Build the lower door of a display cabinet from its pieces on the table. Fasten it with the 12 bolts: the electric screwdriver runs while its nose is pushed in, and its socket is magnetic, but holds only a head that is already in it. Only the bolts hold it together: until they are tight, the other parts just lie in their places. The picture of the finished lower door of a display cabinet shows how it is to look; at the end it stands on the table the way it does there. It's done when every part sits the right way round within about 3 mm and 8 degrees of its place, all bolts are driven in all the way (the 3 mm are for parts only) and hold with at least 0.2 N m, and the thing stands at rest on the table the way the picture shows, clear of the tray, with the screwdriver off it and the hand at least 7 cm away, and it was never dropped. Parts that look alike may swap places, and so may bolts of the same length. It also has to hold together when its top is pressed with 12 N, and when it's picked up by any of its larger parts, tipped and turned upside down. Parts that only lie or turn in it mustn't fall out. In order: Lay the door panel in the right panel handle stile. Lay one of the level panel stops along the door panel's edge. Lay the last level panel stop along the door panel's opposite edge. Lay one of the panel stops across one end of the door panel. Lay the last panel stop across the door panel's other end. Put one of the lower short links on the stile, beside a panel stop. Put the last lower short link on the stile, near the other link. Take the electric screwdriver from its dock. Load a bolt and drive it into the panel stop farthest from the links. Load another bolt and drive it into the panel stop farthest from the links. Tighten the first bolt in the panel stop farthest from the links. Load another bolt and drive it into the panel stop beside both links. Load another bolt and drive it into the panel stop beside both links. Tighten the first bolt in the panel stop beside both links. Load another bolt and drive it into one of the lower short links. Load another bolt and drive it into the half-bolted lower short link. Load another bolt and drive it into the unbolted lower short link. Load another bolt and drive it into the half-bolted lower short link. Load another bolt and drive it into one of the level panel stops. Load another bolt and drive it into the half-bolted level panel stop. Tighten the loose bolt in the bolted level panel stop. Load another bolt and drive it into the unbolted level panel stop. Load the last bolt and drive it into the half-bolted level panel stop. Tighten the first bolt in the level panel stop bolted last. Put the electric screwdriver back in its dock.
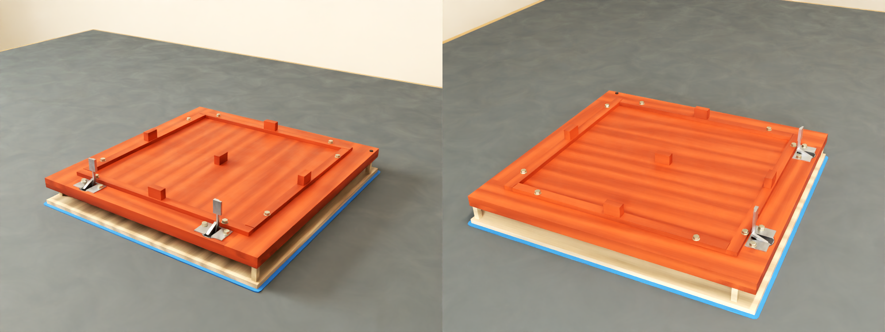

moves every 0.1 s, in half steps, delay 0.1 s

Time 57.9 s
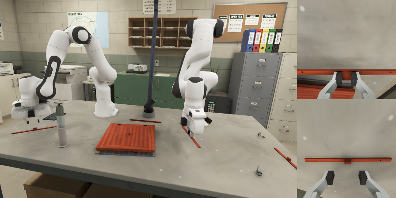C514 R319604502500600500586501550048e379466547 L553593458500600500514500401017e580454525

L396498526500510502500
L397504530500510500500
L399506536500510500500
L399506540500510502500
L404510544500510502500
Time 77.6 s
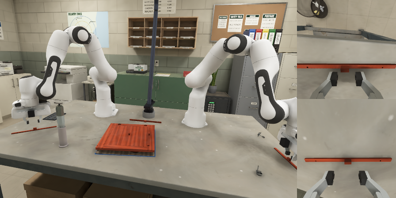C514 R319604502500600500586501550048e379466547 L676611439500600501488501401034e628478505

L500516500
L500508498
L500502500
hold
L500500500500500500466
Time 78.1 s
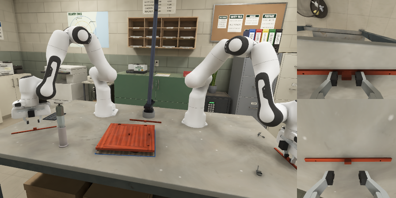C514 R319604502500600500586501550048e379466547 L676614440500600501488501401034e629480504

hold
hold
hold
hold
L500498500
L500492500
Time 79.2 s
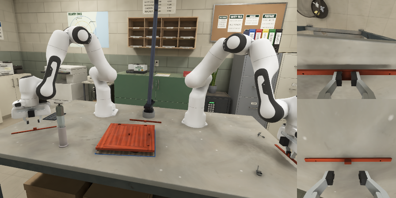C514 R319604502500600500586501550048e379466547 L676608440500600500488500401017e627476506

L500480500
hold
hold
hold
hold
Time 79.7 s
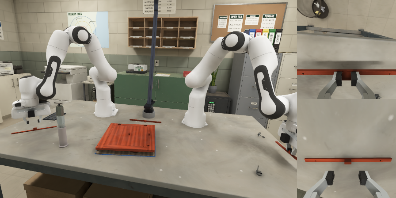C514 R319604502500600500586501550048e379466547 L676604440500600501488501401017e626474508

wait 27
L492498499
L481494494
L462488486
L444484481
L423480476
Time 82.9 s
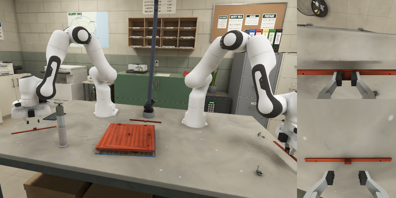C514 R319604502500600500586501550048e379466547 L671603438500600500488500401017e624473508

L409476475
L401476474500500502500
L399478478500498502500
L398480484
L396478484
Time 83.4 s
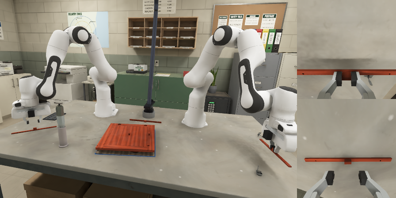C514 R319604502500600500586501550048e379466547 L646597432500600500489500401017e613467508

L396480488500500500500
L395482492
L393484497
L393484497502500500500
L395486498
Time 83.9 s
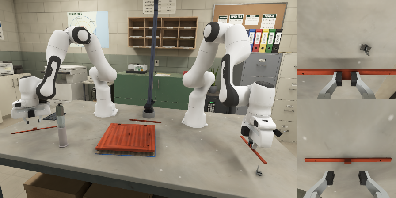C514 R319604502500600500586501550048e379466547 L618592429500600500490500401017e602461511

L396488500500498502500
L398488502
L398488504
L396490506
L394490509500500500500
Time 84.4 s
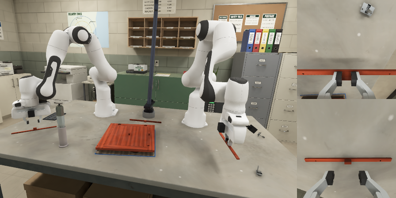C514 R319604502500600500586501550048e379466547 L590589430500600500491500400017e593459514

L395490511
L395488513500500500500
L395490515
L395492516500498502500
L398496520
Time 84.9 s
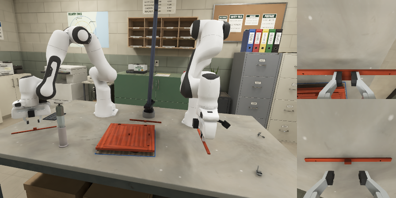C514 R319604502500600500586501550048e379466547 L562586433500600500492500400017e585457517

L398498520
L396500522
L396500522500500500500
L396498524
L396498526
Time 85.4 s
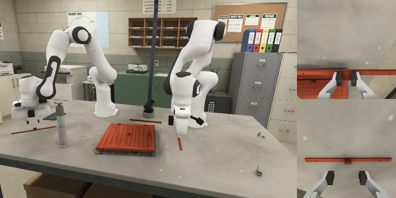C514 R319604502500600500586501550048e379466547 L535585439500600500494500400017e579458516

L398502530500500500500
L399502532
L399504534e478514478
L399504534500498502500
L401508536
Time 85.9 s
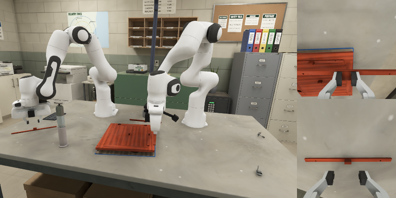C514 R319604502499600500586501550048e379466547 L507586447501600500494500400017e572461512

L401506538
L403506540500500500500
L402508542
L402512544
L406516546
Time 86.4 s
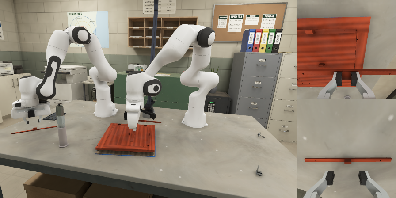C514 R319604502499600500586501550048e379466547 L481588457501600501496501400017e562466507

L408518549500498502500
L411520553
L413522557
L417524558498500500500
L427526554
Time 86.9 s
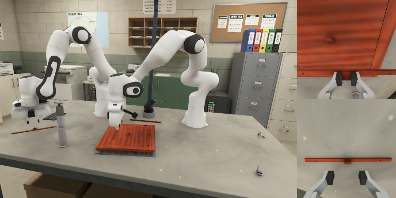C514 R319604502499600500586501550048e379466547 L457593471501600501497501400017e549475504

L440528546
L461530532
L478528520500500502500
L491522507
L496516502
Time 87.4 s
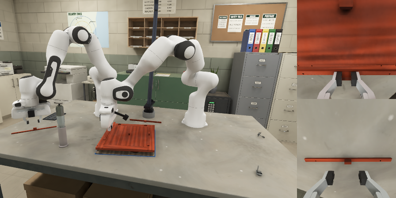C514 R319604502500600500586501550048e379466547 L445601480501600501497501400017e539482504

hold
L500504500
hold
hold
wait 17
L500506500
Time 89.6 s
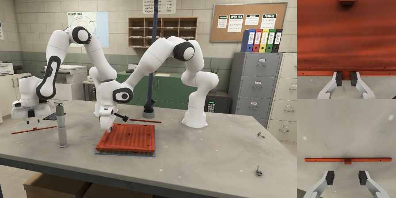C514 R319604502500600500586501550048e379466547 L445602480500600501497501400017e538484503

L500512498
L500514498
L500508498498498502500
L500506500
L500504502500500500500
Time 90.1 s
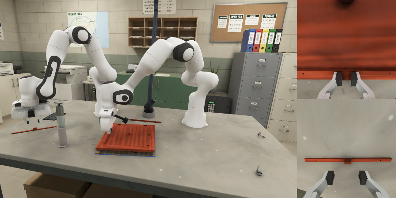C514 R319604502500600500586501550048e379466547 L445605480500600500498500400017e537485503

L500504502
hold
L500502500
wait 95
R500502500500500500486 L498500500500500500515
R502506500 L498500500500500500510
